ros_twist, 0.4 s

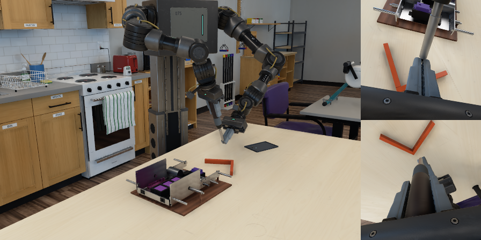R 504 -104 261, -15 39 -91, -99 -12 11, 30. L 476 -31 115, 28 -75 -61, -94 -34 0, 2. Base. Camera 1646 -928 602, -84 48 -26, 50 87 -2

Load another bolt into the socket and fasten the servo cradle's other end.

right_twist: {linear: {x: 0.000, y: 0.000, z: 0.000}, angular: {x: 0.00, y: 0.00, z: 0.00}}
right_gripper: {position: 0.000}
left_twist: {linear: {x: -0.002, y: -0.001, z: 0.000}, angular: {x: 0.01, y: 0.00, z: 0.00}}
left_gripper: {position: 0.008}
cmd_vel: {linear: {x: 0.000, y: 0.000}, angular: {z: 0.000}}
